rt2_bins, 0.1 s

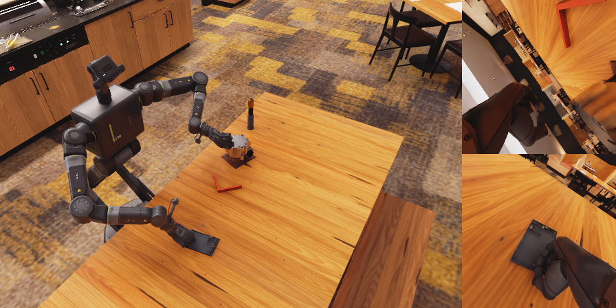R 579 -182 11, -13 18 -97, 99 13 -11, 0, tips 17 36 106, 19 52 108, 7 45 63, -10 43 56, -22 41 51. L 511 338 210, 67 72 -17, -71 69 12, 8, tips 18 -30 107, 18 -63 108, 7 -44 74, -10 -40 66, -21 -39 59. Base. Camera 1263 -829 1383, -41 62 -67, 84 54 -2

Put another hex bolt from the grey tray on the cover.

0 128 128 136 128 128 128 255 128 128 128 128 128 128 128 128 128 128 128 128 128 128 128 127 120 126 138 137 122 233 128 128 128 128 128 128 128 128 128 128 128 128 128 128 128 128 128 128
